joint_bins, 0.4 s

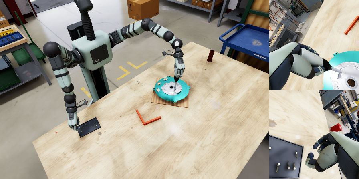R joints 146 20 -20 122 11 18 11, 445 -426 71, 0 -1 -100, 77 -63 1, 7, tips 15 25 90, 15 53 91, 6 37 62, -9 34 55. L joints 124 31 41 58 31 -39 -66, 668 267 219, 0 -7 -100, -89 46 -3, 27, tips 14 -19 104, 21 -58 105, 6 -59 105, -8 -36 47. Torso joints 630. Base. Camera 1154 -475 983, -55 42 -72, 66 75 -7

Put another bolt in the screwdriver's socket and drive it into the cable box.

128 128 128 128 128 128 128 22 128 128 128 128 128 128 128 128 128 128 128 128 128 128 128 128 128 128 128 37 128 128 128 128 128 128 128 128 128 128 128 128 128 128 128 128
